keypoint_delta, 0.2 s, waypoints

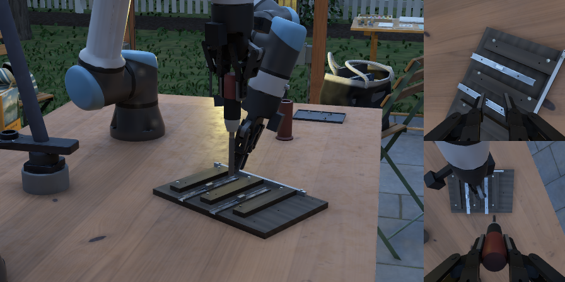R 39 288 1203, 2 100 2, 72 0 -69, 31. L 60 474 1330, -33 94 -9, 31 20 93, 30. Camera 1324, 0 31 95, 100 0 0

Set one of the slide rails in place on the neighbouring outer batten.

R488491450515500484484500513 L440492504559507509534517520
